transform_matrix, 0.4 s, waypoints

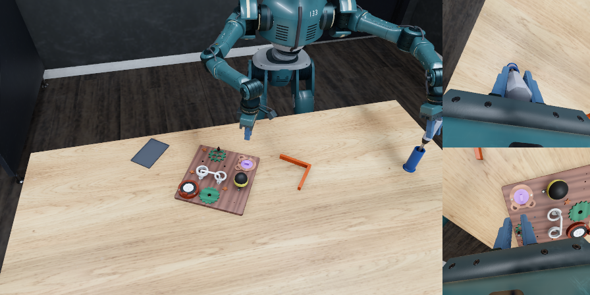R 592 -246 162, 0 0 -100, 95 -32 0, 18. L 656 414 204, 30 15 -94, 44 -90 0, 28. Base. Camera 1517 -376 1044, -70 2 -72, 4 100 -1
right matrix: 0.324 0.946 -0.004 0.592 0.946 -0.324 -0.002 -0.246 -0.003 -0.003 -1.000 0.162; gripper: 0.018
left matrix: 0.846 0.441 0.301 0.656 0.414 -0.898 0.151 0.414 0.337 -0.003 -0.942 0.204; gripper: 0.028
base: 0.000 0.000 0.000

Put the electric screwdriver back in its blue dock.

right matrix: 0.324 0.946 -0.004 0.592 0.946 -0.324 -0.002 -0.247 -0.003 -0.003 -1.000 0.162
left matrix: 0.846 0.440 0.301 0.656 0.414 -0.898 0.150 0.413 0.336 -0.002 -0.942 0.165; gripper: 0.000
